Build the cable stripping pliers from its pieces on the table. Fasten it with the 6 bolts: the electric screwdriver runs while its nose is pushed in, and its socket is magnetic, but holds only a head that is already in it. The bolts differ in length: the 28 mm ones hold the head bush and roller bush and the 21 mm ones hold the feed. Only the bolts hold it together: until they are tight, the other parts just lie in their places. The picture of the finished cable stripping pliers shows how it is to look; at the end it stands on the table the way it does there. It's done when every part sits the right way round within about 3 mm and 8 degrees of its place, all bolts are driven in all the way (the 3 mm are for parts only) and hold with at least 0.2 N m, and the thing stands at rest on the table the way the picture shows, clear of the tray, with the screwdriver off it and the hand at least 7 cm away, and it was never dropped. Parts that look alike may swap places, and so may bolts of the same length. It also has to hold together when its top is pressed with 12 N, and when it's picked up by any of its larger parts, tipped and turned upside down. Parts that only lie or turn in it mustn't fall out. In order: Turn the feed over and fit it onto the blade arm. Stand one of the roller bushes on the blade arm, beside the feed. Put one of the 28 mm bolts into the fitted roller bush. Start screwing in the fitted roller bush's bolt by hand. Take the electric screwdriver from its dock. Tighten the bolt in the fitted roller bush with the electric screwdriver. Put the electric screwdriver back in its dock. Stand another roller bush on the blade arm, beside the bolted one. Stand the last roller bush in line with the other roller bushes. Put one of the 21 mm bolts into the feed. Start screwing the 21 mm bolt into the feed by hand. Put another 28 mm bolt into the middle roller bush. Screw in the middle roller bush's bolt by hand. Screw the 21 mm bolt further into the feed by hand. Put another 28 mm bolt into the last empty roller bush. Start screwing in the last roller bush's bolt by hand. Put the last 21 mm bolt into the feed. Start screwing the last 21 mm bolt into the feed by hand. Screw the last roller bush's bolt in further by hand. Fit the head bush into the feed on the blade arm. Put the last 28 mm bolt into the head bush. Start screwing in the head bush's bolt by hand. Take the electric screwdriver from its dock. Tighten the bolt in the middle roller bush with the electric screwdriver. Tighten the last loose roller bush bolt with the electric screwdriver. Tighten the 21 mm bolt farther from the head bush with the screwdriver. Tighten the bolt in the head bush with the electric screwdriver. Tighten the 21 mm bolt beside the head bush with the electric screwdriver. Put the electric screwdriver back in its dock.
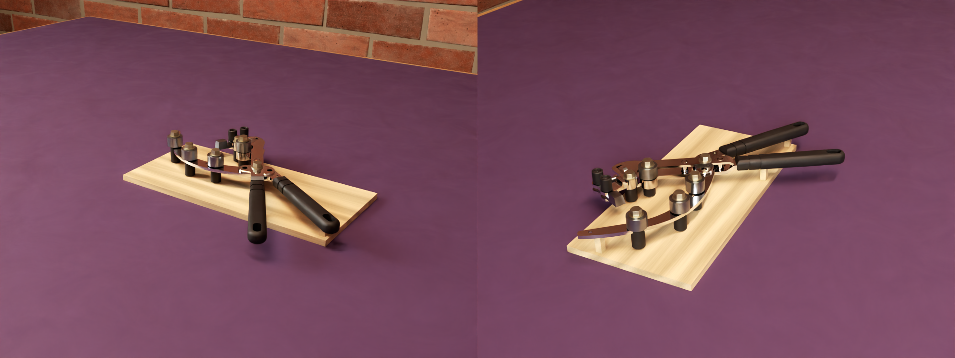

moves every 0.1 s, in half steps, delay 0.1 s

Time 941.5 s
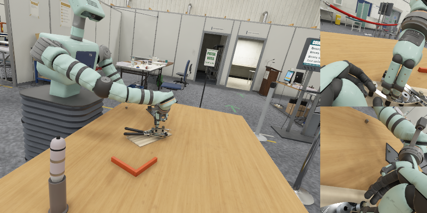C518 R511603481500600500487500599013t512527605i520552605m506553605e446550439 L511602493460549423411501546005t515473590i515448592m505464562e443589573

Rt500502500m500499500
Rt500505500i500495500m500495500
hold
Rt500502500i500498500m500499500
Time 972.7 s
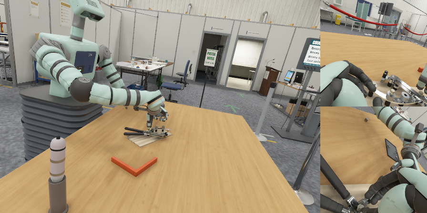C518 R500600465500600500505500600014t513526604i520552605m505553605e434549414 L511602492460549423411501546005t515473590i515448592m505464562e443589573

R500500503
R499504501
R497510500
R497514500
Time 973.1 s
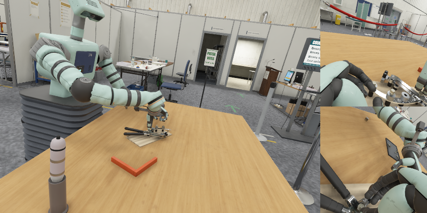C518 R501602465499600499505501600014t513526604i520552605m505553605e435550415 L511602492460549423411501546005t515473590i515448592m505464562e443589573

R497512500
R497508500
hold
R497498500
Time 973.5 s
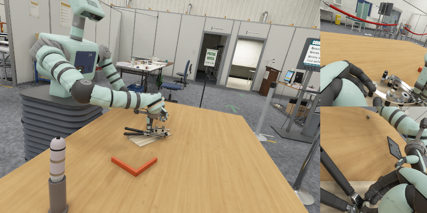C518 R501605465499600499505501600014t513526604i520552605m505553605e435551416 L511602492460549423411501546005t515473590i515448592m505464562e443589573

Rt500502500i500499500m500497500
Rt500504500i500496500m500495500
hold
Rt500504500i500496500m500496500
Rt500501500i501500500m500499500
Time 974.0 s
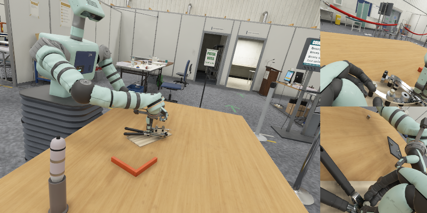C518 R501605465499600499505501600007t513529604i520549605m505548605e435551416 L511602492460549423411501546005t515473590i515448592m505464562e443589573

Rt500503499i500499500m500498499
R497498500500502500500t500503499m500498499
R499498501500520500500
R499498501499542499500
